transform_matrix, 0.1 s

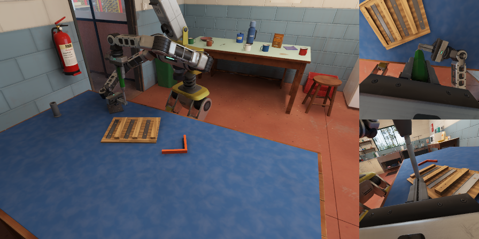R 408 -130 95, -17 98 -5, 99 17 0, 2. L 406 -122 283, 1 1 -100, 18 -98 -1, 28. Base. Camera 977 959 734, -59 -60 -55, -71 70 -1
right matrix: -0.004 0.986 -0.169 0.408 0.049 0.169 0.984 -0.130 0.999 -0.004 -0.048 0.095; gripper: 0.002
left matrix: 0.985 0.175 0.009 0.406 0.175 -0.985 0.009 -0.122 0.010 -0.007 -1.000 0.283; gripper: 0.028
base: 0.000 0.000 0.000

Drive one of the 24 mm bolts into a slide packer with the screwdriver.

right matrix: -0.003 0.986 -0.168 0.408 0.046 0.168 0.985 -0.129 0.999 -0.004 -0.046 0.096; gripper: 0.000
left matrix: 0.985 0.175 0.008 0.409 0.175 -0.985 0.004 -0.120 0.009 -0.003 -1.000 0.283; gripper: 0.000
